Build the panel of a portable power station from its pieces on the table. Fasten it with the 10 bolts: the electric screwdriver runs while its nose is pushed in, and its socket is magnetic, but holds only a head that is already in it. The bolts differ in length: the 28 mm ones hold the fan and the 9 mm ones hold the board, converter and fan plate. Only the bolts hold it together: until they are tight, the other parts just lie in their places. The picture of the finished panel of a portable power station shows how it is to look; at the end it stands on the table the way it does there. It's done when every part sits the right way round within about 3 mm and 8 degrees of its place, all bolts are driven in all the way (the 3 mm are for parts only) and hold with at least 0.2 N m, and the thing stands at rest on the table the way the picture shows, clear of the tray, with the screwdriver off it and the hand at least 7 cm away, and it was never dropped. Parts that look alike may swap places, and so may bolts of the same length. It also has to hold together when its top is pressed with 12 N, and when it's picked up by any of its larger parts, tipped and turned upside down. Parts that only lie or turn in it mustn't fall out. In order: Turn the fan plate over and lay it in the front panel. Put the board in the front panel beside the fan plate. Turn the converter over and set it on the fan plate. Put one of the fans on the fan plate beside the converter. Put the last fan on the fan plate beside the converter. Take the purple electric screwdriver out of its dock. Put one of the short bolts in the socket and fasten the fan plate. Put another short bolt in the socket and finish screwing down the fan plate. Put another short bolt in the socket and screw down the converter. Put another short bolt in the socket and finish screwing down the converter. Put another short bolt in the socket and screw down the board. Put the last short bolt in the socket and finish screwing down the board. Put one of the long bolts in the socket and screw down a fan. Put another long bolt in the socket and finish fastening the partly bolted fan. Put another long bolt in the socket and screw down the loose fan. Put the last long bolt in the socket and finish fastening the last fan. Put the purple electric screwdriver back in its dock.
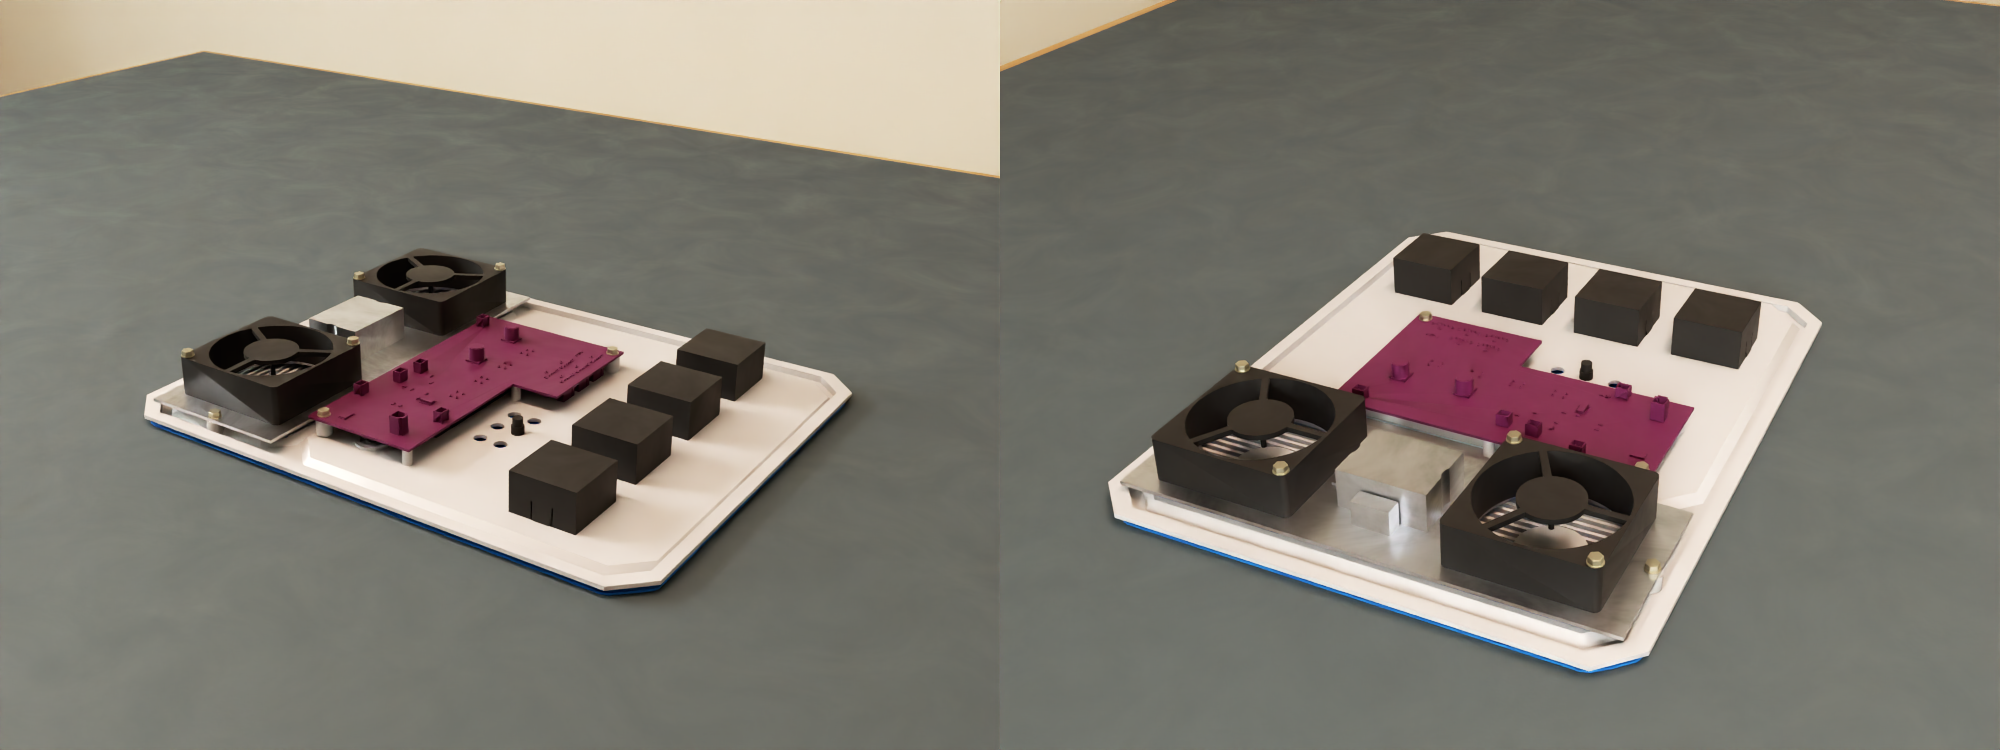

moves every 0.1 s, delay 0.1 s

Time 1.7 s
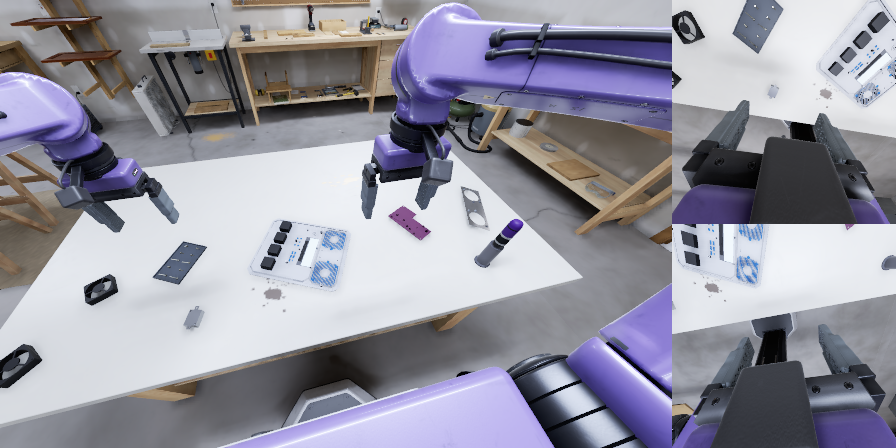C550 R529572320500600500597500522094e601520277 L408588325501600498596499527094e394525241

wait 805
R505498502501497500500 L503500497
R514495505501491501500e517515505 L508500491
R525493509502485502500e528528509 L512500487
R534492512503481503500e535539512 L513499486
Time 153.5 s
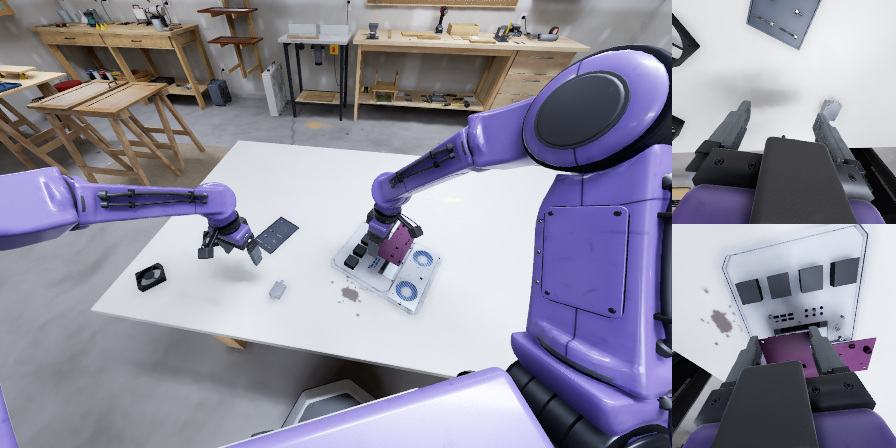C550 R536639348500600500557500582069e562523299 L438640338499600498594500465091e414535274

R501528499
R501530500
R501529500
R500525500
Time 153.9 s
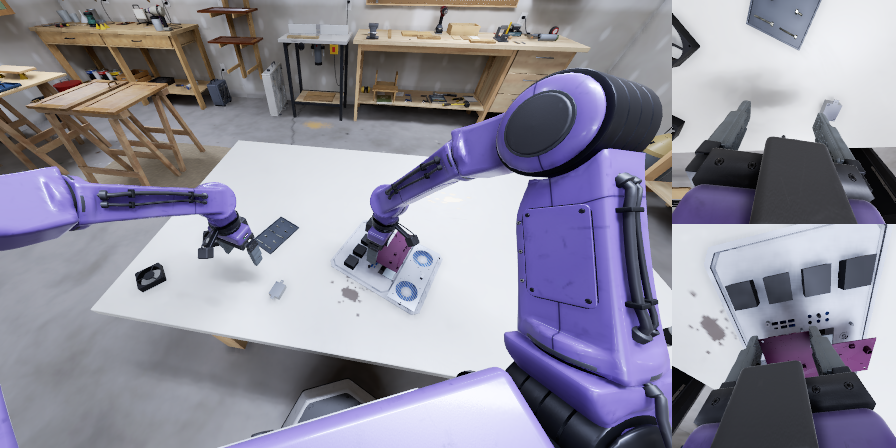C550 R536649348500600500557500582069e560527304 L438640338499600498594500465091e414535274

R499520500
R499514500
R500507500
hold
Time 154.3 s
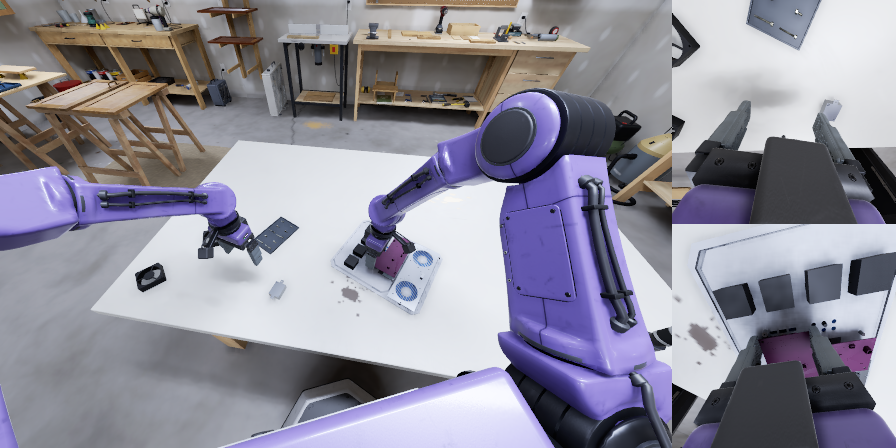C550 R536656348500600500557500582069e558532307 L438640338499600498594500465091e414535274

hold
hold
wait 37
R500500500500500500490
R500502500499500501500
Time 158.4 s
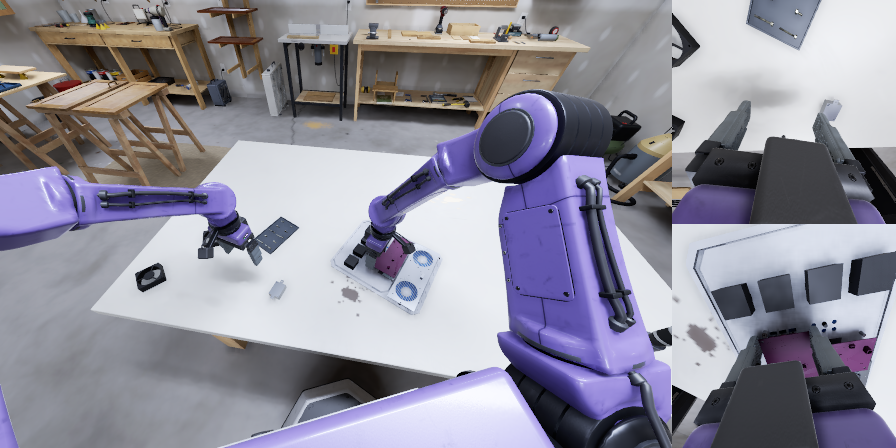C550 R536656348500600500557500582069e558533308 L438640338499600498594500465091e414535274

R500505500498500501500
R500506500498500501500
R500506500498500501500
R500504500
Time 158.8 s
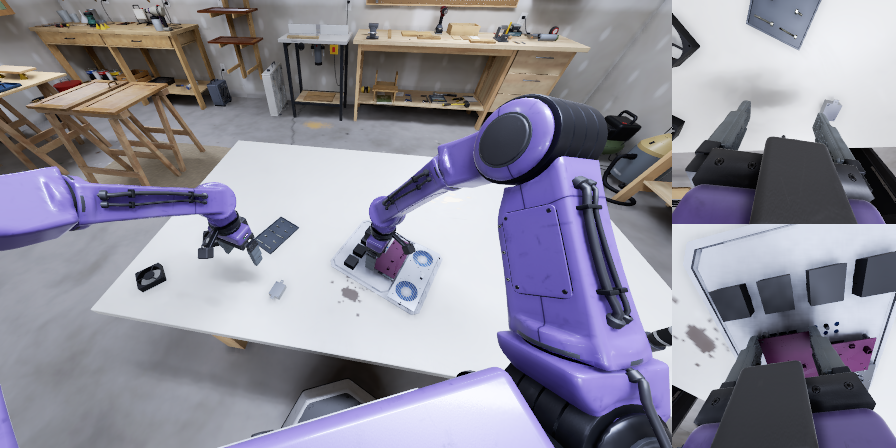C550 R536658348499600498557502582068e559534309 L437640338499600498594500465091e414535274

hold
R500501499
R501501499
R501501500
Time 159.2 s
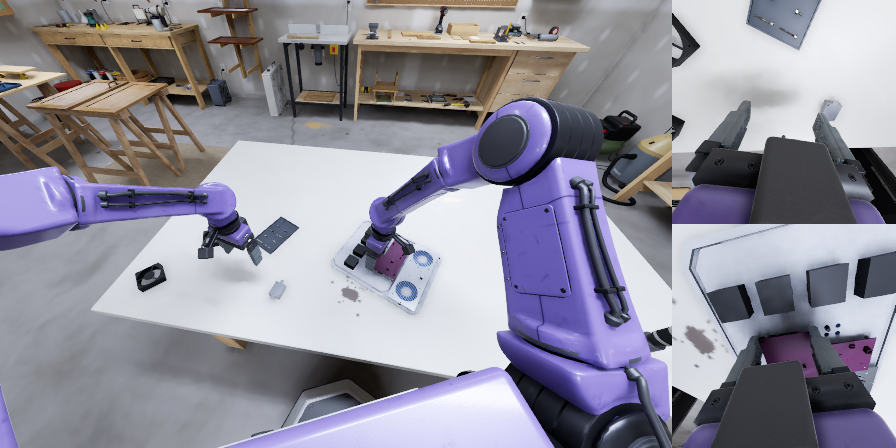C550 R536659348498600497557503582068e560535310 L438640338499600498594500465091e414535274

R500501501
R499500501
R498500500
hold
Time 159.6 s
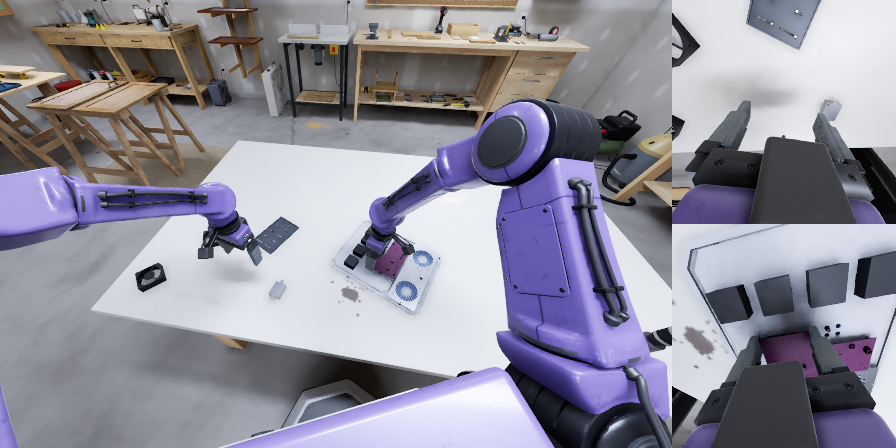C550 R536659348498600497557503582068e560536310 L438640338499600498594500465091e414535274

R499501499
R500501499
R501501499
hold
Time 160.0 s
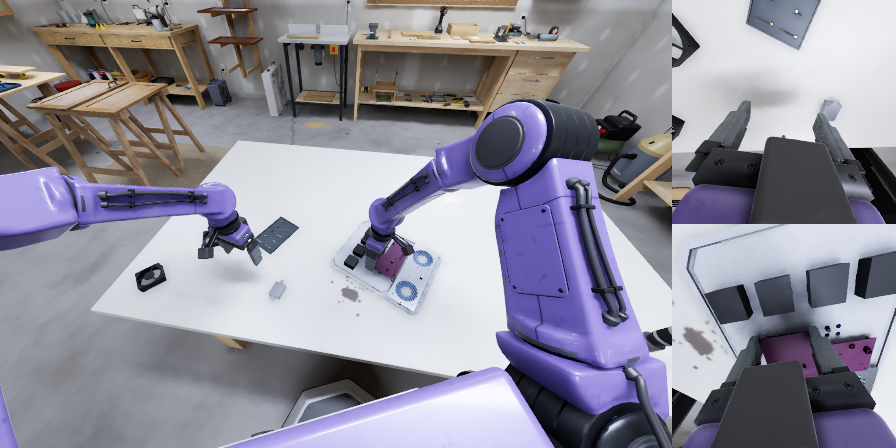C550 R536660348499600498557503582068e559536310 L437640338499600498594500465091e414535274

R500501501
R500501500
R500502499
R500503499
R500504499
R500504500
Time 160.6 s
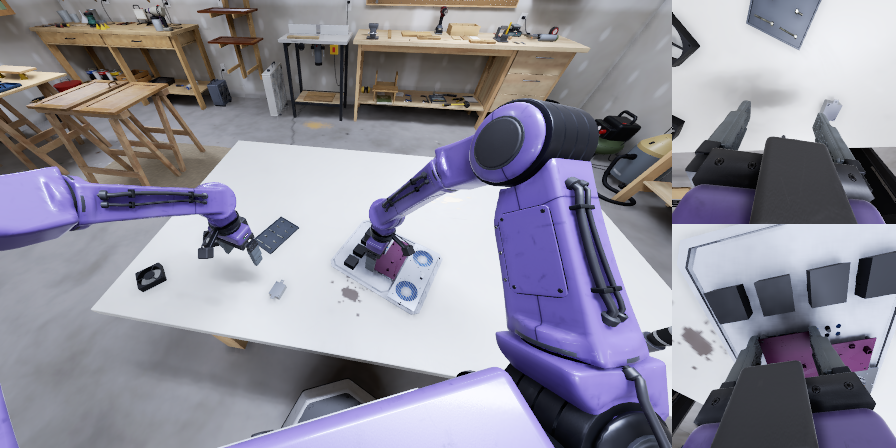C550 R536660348499600498557502582068e559535310 L438640338499600498594500465091e414535274

R500505501
hold
R499505502
R499506503
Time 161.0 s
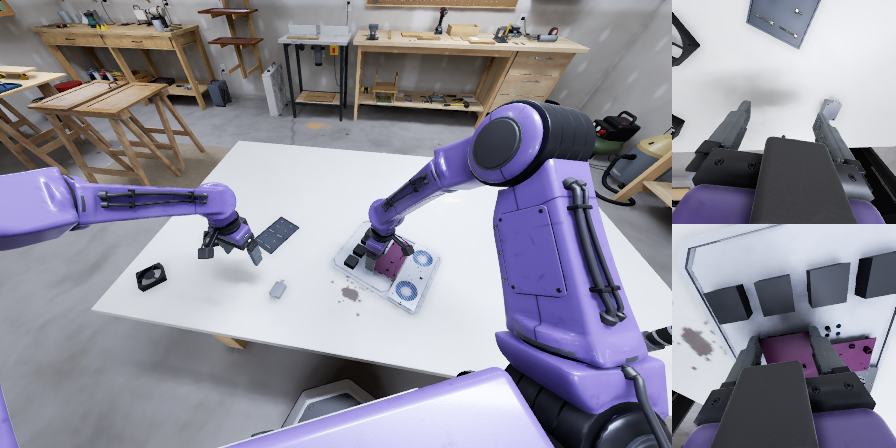C549 R536660349499600498557502582068e559536311 L438639338499600498594500465091e414535274

R498506503
hold
hold
hold
hold
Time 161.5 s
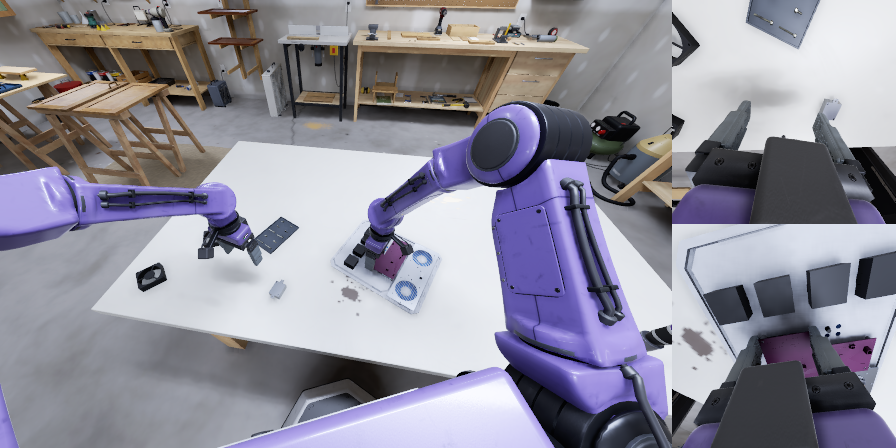C549 R536660349500600498557502582068e558536311 L438639338499600498594500465091e414535275

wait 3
R498507503
R497508503
R497509502
L500501502
R496509501
hold
R495509500
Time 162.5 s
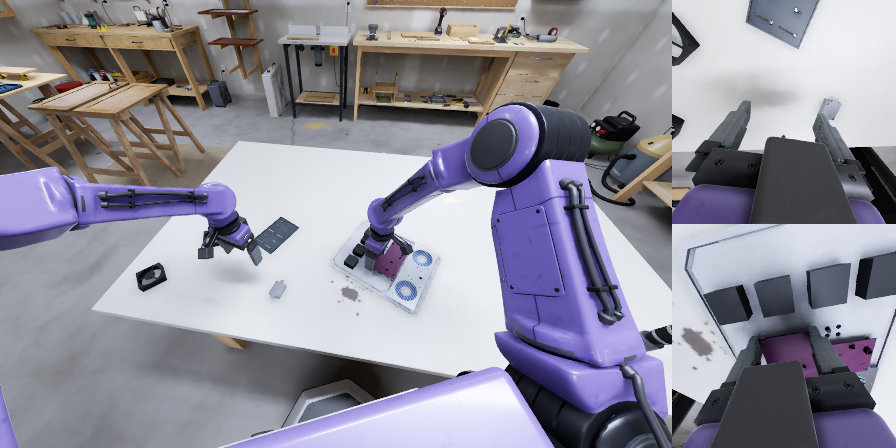C549 R535660349500600498557502582068e558537311 L437639338499600498594500465091e414535275

hold
R495506499
R495506498
hold
R496506497
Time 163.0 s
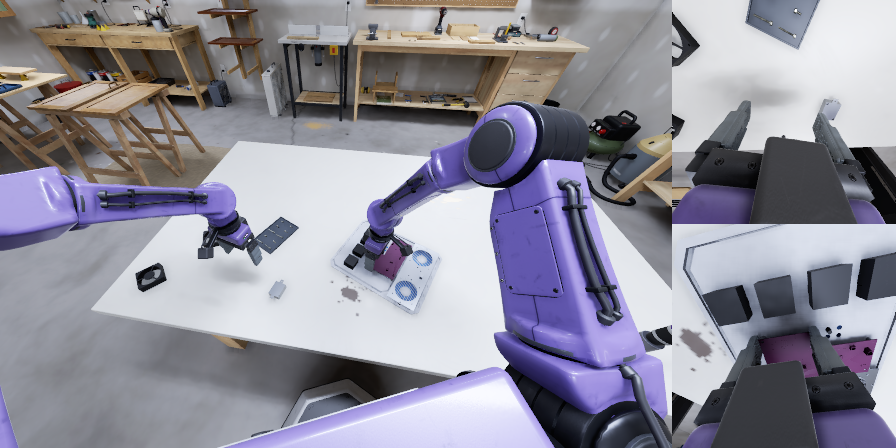C549 R535661349500600498557501582068e557536311 L437639338499600498594500465091e413535274

R497506496
hold
R499506496
R500506497499500502500
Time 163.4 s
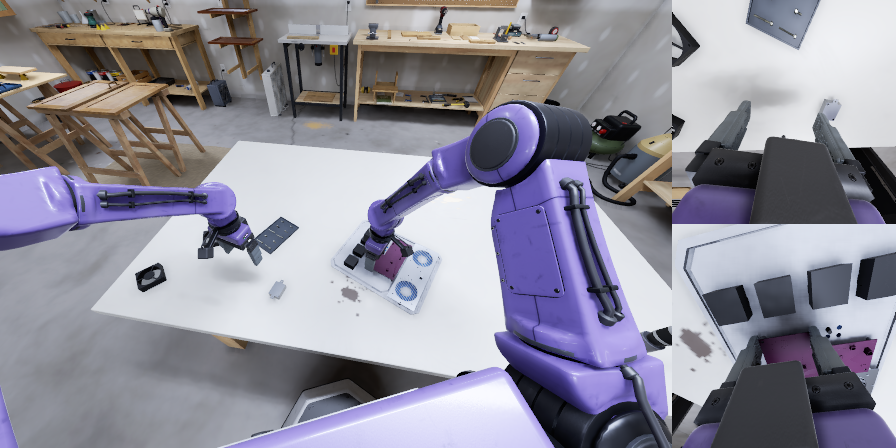C550 R535661348499600499557501582068e557536310 L437639338499600498594500465091e414535274

R501505498
R501504499499500501500
R501503499
R500502499499500500500
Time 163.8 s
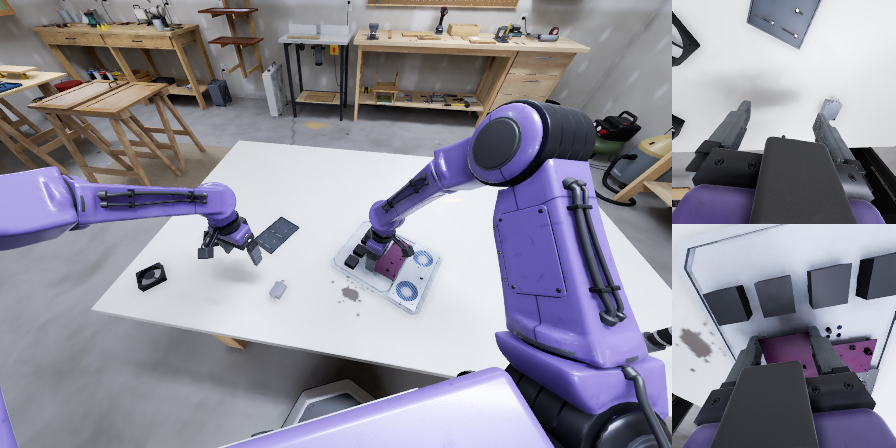C550 R536661348499600499557501582068e559536310 L438639338499600498594500465091e414535274

R500501499499500499500
R501501499
hold
R501501499
hold
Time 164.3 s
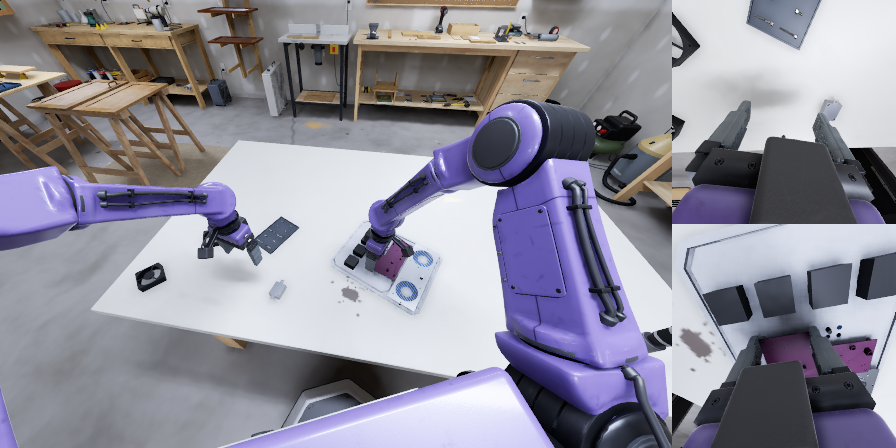C550 R536660348499600499557501582068e558536310 L438639338499600498594500465091e414535274

hold
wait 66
R501501499500500500514
R501502499500500500508
hold
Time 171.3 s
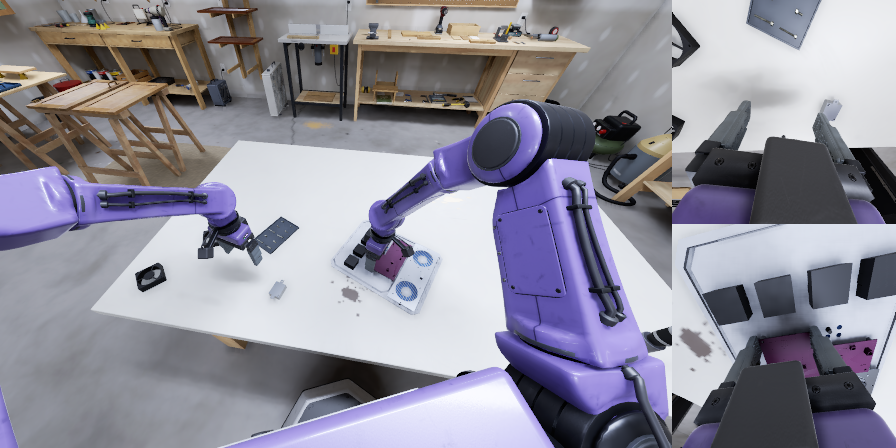C550 R536661348499600499556501583082e558536310 L438639338499600498594500465091e414535274

hold
hold
R499494501 L504502497
R500485501 L509506493500500500496
R500474501 L519513487
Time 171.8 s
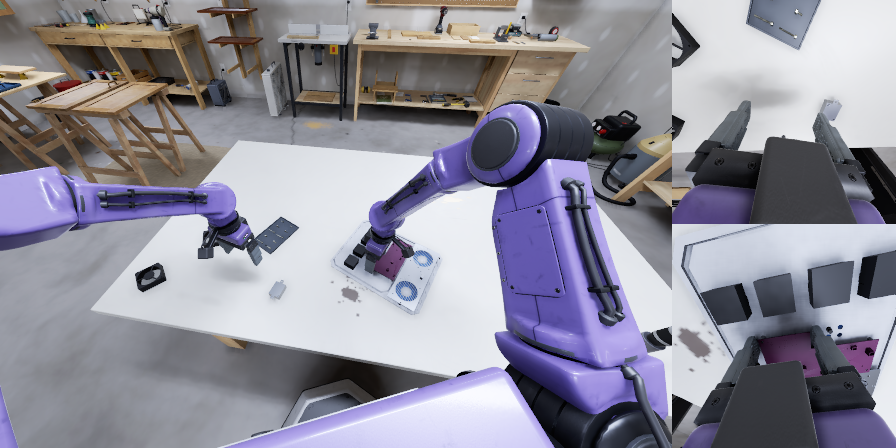C550 R536661348499600499557501582076e558536310 L438640338499600498594500465091e414535274

R500467500 L527519481500500500496
R500466500 L534523475
R500470500 L537525472500500499496
R501480500 L536524474
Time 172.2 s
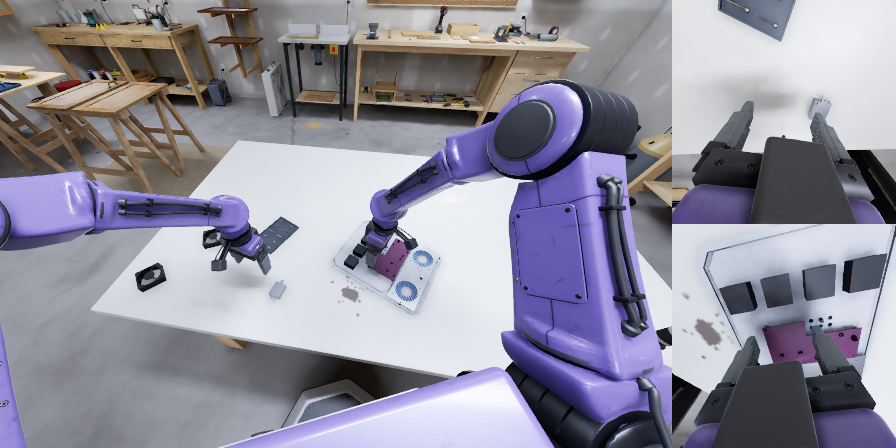C550 R536650348499600499556501583076e560529305 L446645332499600498594500465083e419534275

L532522477500500499496
L525517483
R500500500 L517511488500500500496
L509506494
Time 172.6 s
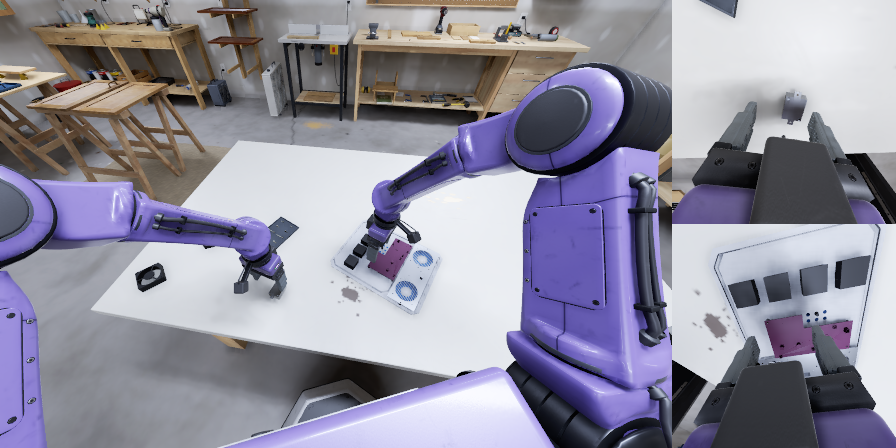C550 R536645348499600499557501582076e562526303 L458653324500600498594499465075e427534278

L504502497500500500496
hold
L500500500500500499496
hold
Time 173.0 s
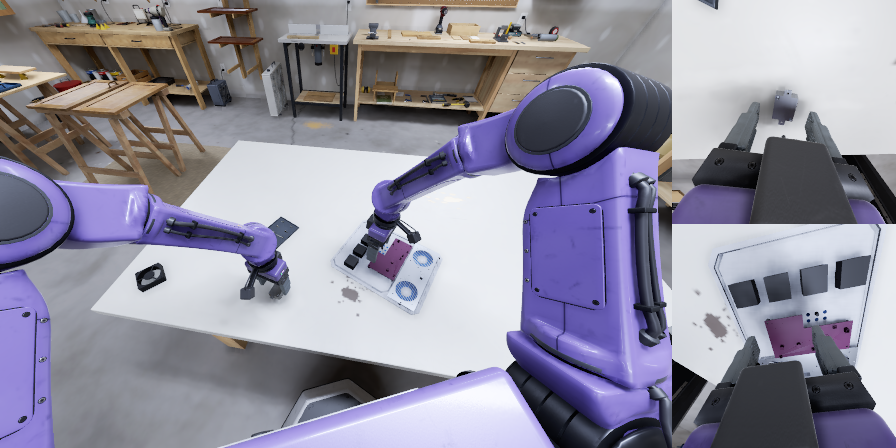C550 R536645348499600499557501582076e562526303 L460655322500600498594500465067e429534279

L500500500500500500496
hold
L500500500500500500496
hold
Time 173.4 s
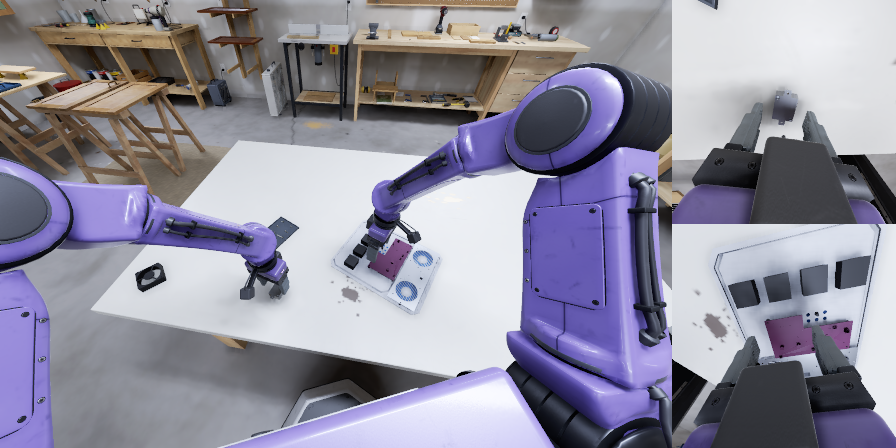C550 R536645348499600499557501582076e562526303 L460655322500600498594499465059e429534279

L500500500500500500496
hold
hold
hold
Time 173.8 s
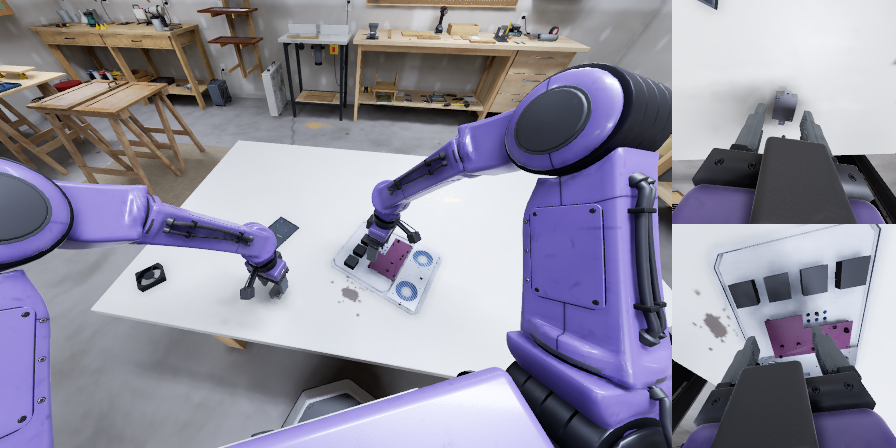C550 R536645348499600499557501582076e562526303 L460655322500600498594499465051e429534279

hold
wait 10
L500503500
L500511499
L501518499499500500500e501513509
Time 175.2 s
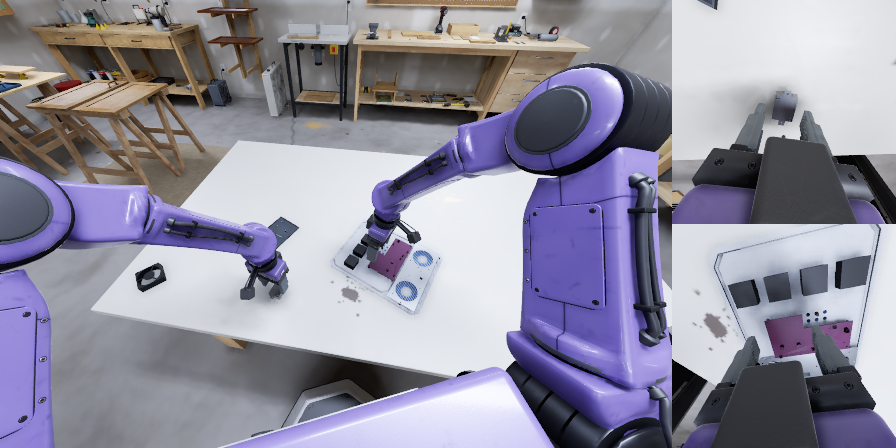C550 R536645348499600499557501582076e562526303 L460656322500600498594499465051e429534279

L501519499
L500514500
L499507500
hold
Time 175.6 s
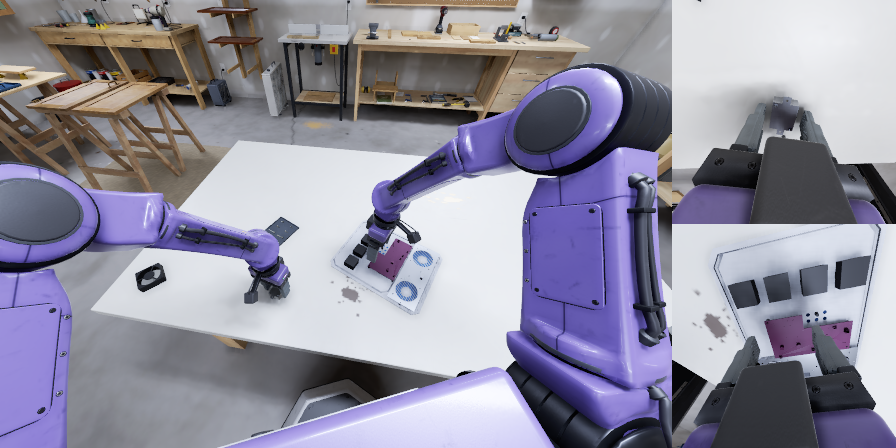C550 R536645348499600499557501582076e562526303 L461662322500600497594499465051e430539282

hold
L500500500500500500496
hold
L500500500500500500496
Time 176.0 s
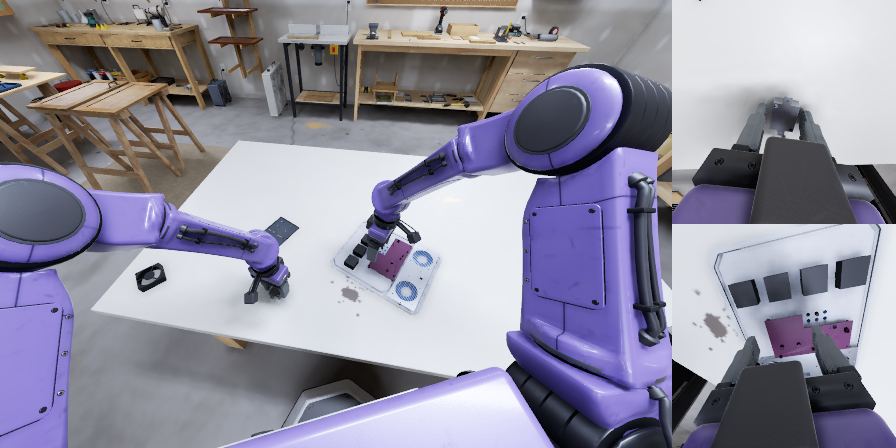C550 R536645348499600499557501582076e562526303 L460662322500600497594499465047e430539282

L500500500500500500496
L500500499500500500496
L500500500500500500496
L500500500500500500496
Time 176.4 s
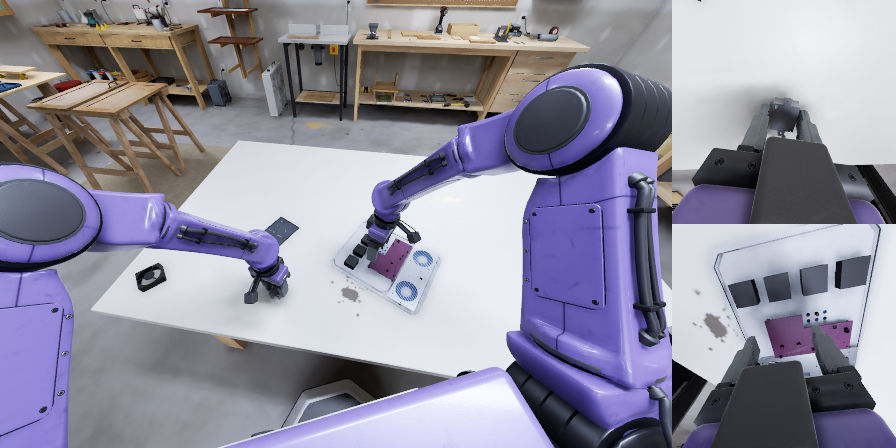C550 R536645348499600499557501582076e562526303 L460662322500600497594499465039e430539282

L500500500500500500496
L500500500500500500496
L500500500500500500496
hold
L500500500500500500496
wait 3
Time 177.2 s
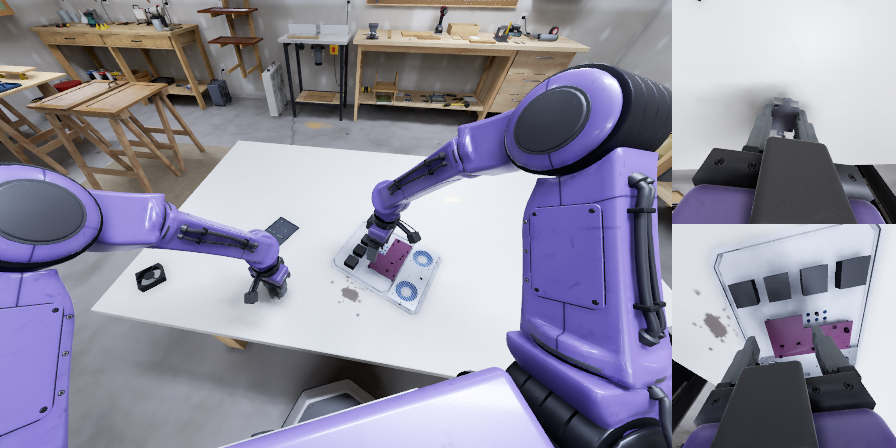C550 R536645348499600499557501582076e562526303 L460662322500600497594499465034e430539282

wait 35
R496498500500500502500 L500497500
R488494499501498508500 L500491500
R479491498502497514503 L500481500
R472488497504495519500 L501470500500500499500
R469486496504495521493 L503465500499499495500
